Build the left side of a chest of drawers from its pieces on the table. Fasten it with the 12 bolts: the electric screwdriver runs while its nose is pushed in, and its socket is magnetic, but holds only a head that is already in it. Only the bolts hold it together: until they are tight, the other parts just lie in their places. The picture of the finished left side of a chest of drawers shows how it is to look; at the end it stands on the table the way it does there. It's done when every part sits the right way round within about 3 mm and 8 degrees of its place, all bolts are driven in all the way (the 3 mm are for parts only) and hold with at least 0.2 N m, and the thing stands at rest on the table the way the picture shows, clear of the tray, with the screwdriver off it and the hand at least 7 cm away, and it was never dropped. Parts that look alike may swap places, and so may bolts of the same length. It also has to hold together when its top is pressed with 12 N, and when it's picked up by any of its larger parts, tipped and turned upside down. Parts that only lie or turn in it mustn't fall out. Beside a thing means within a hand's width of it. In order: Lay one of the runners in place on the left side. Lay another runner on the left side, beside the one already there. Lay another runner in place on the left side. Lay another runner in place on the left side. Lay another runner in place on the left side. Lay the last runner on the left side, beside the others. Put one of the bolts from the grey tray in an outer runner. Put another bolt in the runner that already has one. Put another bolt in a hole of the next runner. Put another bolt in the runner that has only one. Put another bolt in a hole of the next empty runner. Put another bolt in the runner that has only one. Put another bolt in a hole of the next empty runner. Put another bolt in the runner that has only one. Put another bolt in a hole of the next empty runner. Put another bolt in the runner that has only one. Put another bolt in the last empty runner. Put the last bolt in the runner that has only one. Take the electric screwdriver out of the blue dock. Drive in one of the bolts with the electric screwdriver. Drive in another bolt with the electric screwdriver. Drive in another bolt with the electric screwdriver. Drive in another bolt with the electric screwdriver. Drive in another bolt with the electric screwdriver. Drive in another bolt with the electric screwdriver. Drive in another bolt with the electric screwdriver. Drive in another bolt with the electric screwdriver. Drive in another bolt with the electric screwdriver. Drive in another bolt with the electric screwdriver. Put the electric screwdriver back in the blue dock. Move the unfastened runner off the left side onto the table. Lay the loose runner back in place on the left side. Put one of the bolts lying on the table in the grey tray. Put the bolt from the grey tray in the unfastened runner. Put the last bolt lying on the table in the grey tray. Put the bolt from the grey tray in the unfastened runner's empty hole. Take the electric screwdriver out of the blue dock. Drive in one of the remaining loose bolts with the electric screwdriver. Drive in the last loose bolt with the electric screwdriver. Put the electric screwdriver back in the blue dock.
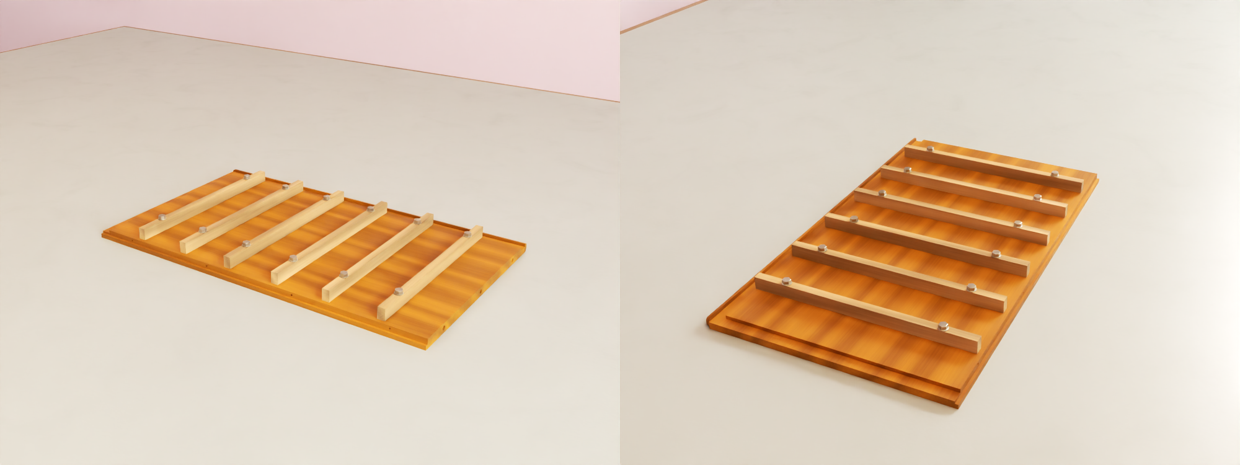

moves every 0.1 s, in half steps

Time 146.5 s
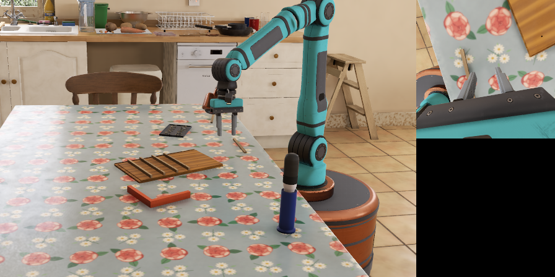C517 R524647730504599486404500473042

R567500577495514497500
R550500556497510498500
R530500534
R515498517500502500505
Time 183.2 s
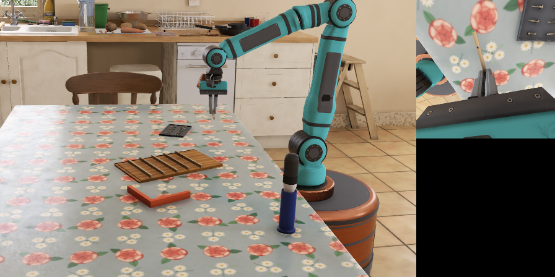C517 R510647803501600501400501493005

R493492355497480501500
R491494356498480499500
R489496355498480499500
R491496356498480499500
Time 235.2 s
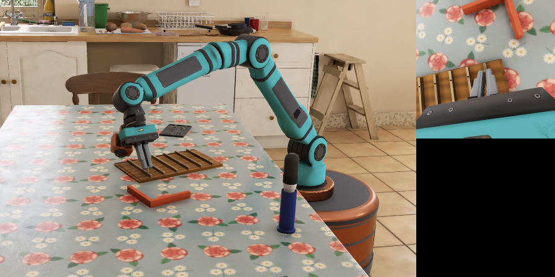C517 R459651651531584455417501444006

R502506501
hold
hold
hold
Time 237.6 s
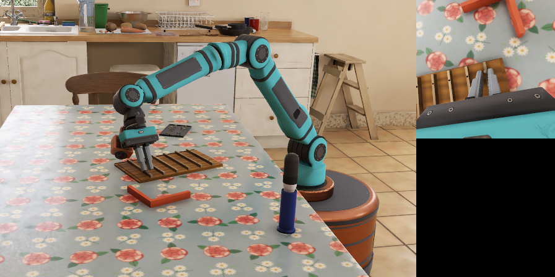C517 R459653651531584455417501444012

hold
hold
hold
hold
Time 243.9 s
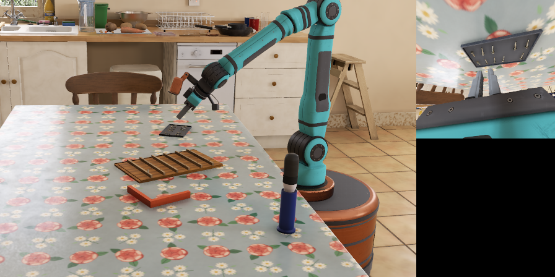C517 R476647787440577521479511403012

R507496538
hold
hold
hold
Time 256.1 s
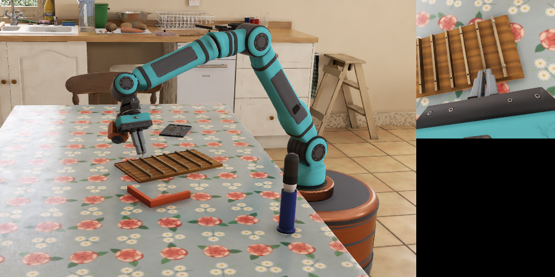C517 R451650682531584455417500444006

hold
hold
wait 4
R502502501
R502508501
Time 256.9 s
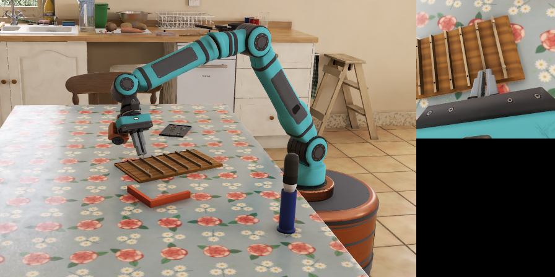C517 R452651681531584455417500444006

R502510501
hold
hold
hold
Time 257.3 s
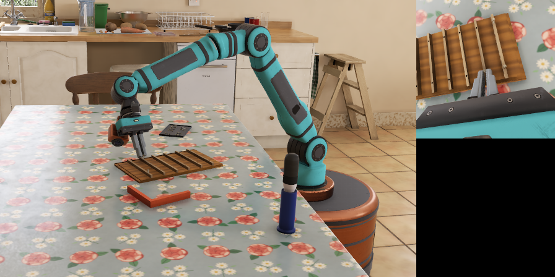C517 R452653681531584455417500444006

hold
hold
R502498501
hold
R503500499
hold
R503498499500500500506
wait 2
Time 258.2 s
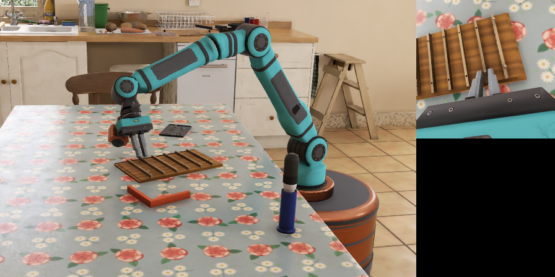C517 R452653681531584455417500444012

hold
hold
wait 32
R502492501
R503476502
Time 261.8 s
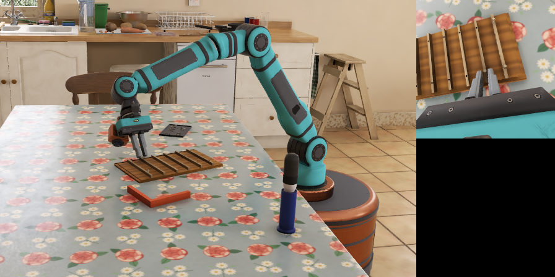C517 R452652681531584455417500444012

R504460512503496502500
R509448541510488506500
R512452577520480513500
R516470612529470521500
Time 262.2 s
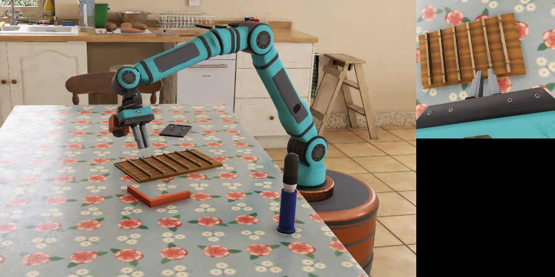C517 R453646688530587462421501439012

R520488634536464526500
R522498647538460529500
R524504651539460532500
R523504653537460535500
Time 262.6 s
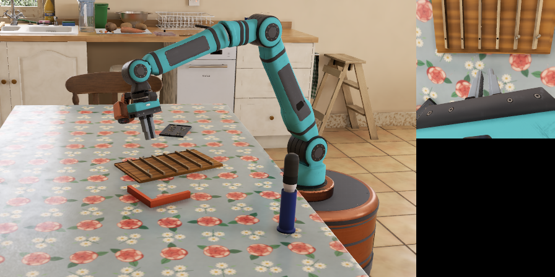C517 R456646707523596482433503426012

R523502653536460537500
R522500650534460539500
R521498649532460539500
R519498648531462541500
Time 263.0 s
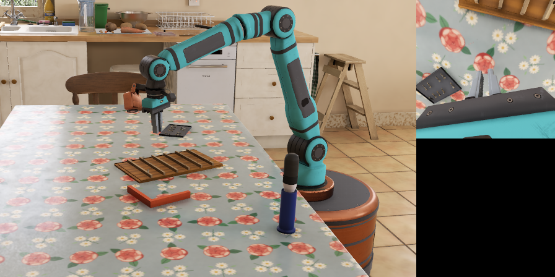C517 R460646731505600503449505414012

R517498647527462543500
R516500646526462545500
R517500644523462546500
R516498641520462546500
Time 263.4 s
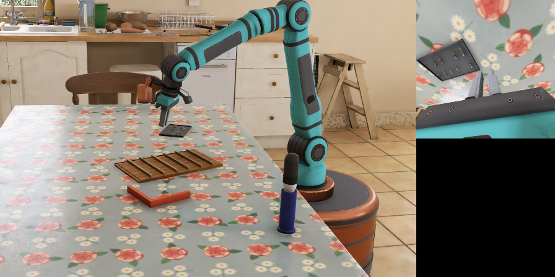C517 R463647756477596517468509406012

R517496640516462549500
R517494640514464549500
R518494635512464548500
R514494626508468546500
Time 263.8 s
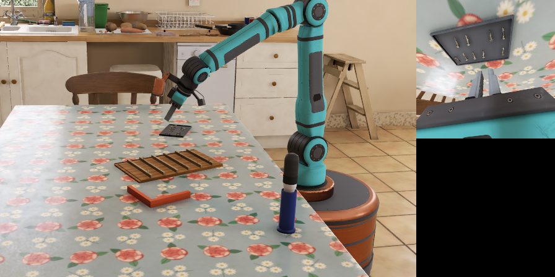C517 R465646778451585517484510402012

R512496607506470542500
R511498586503476533500
R510498561501482524500
R508498536
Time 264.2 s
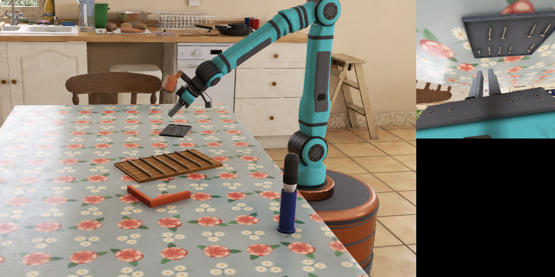C517 R467646791435575511495510401012

R505498518
hold
R501498503502500501500
R502498501
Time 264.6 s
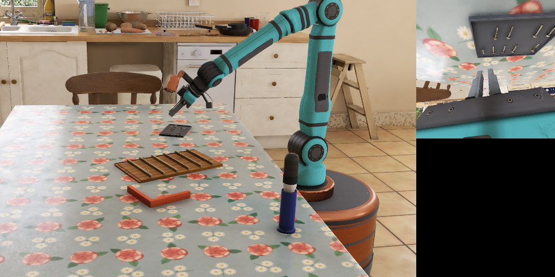C517 R467646793433574510496510401012

hold
hold
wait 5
R504502500
R510516499
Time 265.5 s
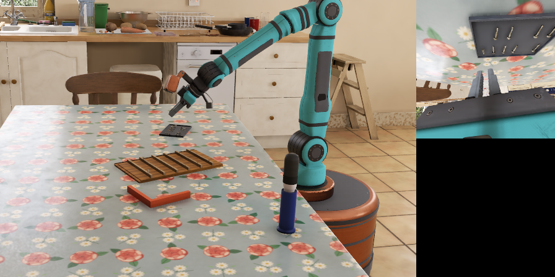C517 R467646793433574510496511401012

R517532499
R523544498
R520548499
R516542498
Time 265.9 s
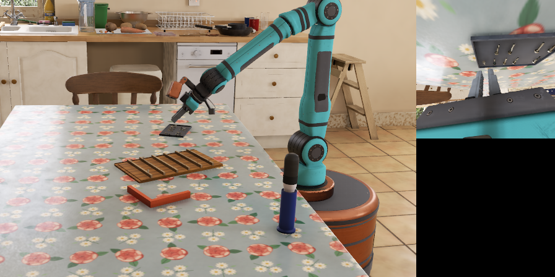C517 R470653792433574511496511401012

R508532498
R504518500
hold
hold
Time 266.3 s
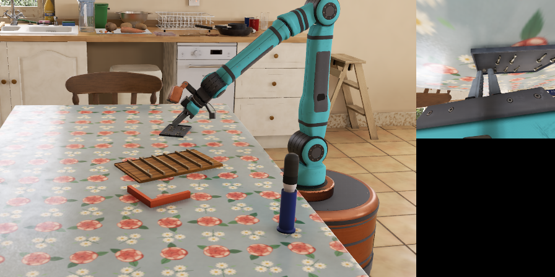C517 R471657792433573510496511401012

R502498501500502500500
hold
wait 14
R503494499
R504494500
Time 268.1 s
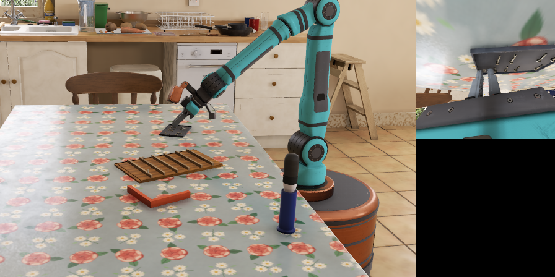C517 R471657792433574511495511401012

R504496500
R504500500
hold
R503502499
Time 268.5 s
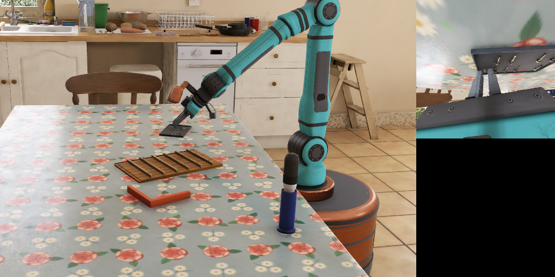C517 R471657792433574511495511401012

hold
hold
hold
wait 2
R503500499500500500497
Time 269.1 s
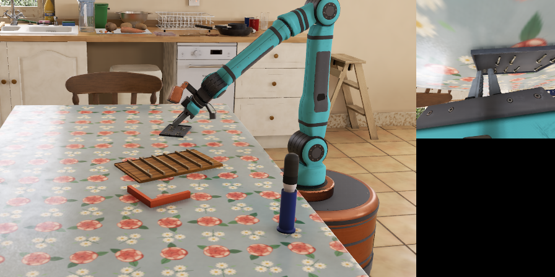C517 R471657792433573511495511401013

R503500499500500500507
hold
R503500499498500499507
hold
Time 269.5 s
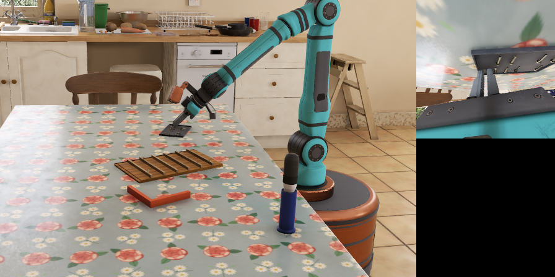C517 R471657792433573512495511401007

R503500499498500499507
hold
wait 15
R501494498
R503480499498500492500
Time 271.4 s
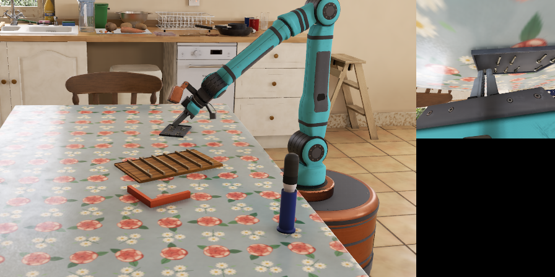C517 R471657792433573511495511401007

R504462491497504482500
R503448466498510470500
R505448434497516460500
R504464398497522457500
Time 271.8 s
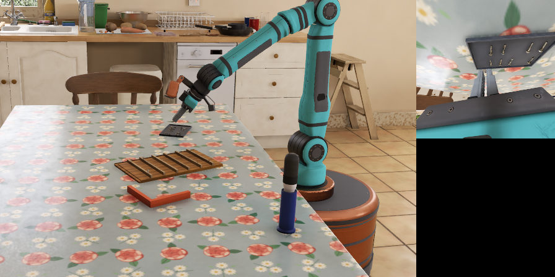C517 R471650789443581513492510401007

R502480375494526458500
R501490362493530460500
R501494358490530460500
R501494358489532462500
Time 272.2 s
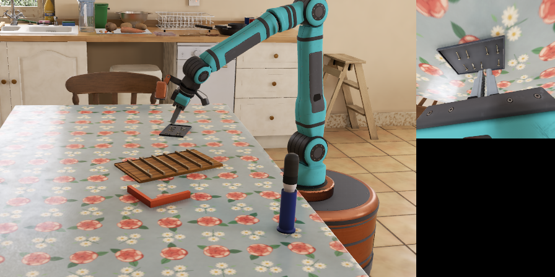C517 R471648769465592516480509403007

R502494356487532461500
R502494356486532462500
R502494354483532463500
R499494354482532465500
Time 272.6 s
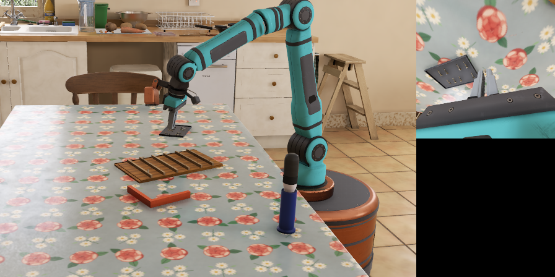C517 R471647746487598513465508407007

R498494351479532465500
R498494351479532465500
R499492350478534467500
R499492350476534468500
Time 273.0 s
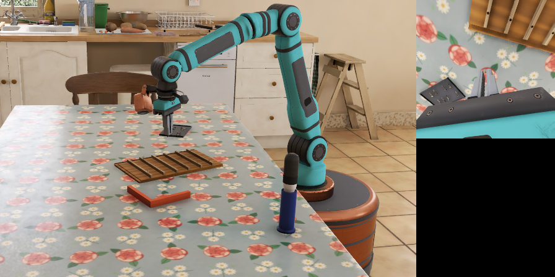C517 R470646723506600503451506413007

R498490351475534469500
R497490350472534470500
R494488351472534470500
R492488350471536472500
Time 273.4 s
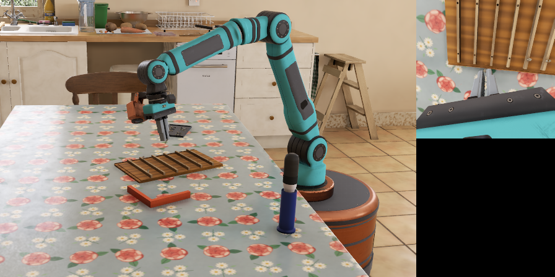C517 R469644699521597487436503423007

R489488350470536473500
R489490350469536475500
R491494356469534478500
R495506371473530483500
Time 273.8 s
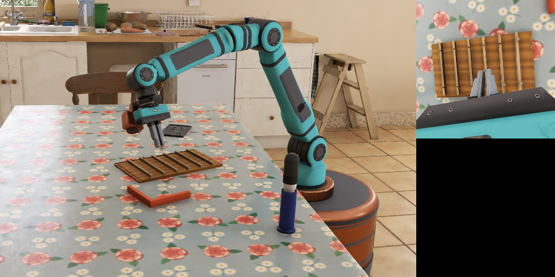C517 R466643675530590467424502436007

R502520394478524486500
R506536428
R507538457
R506530480
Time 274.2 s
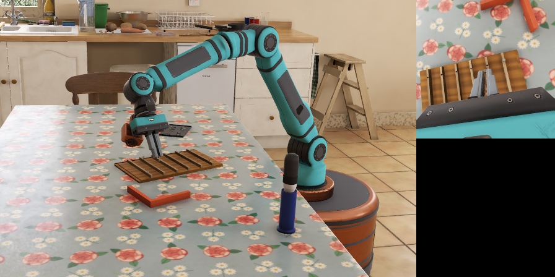C517 R466647661531584456418501443007

hold
hold
hold
hold
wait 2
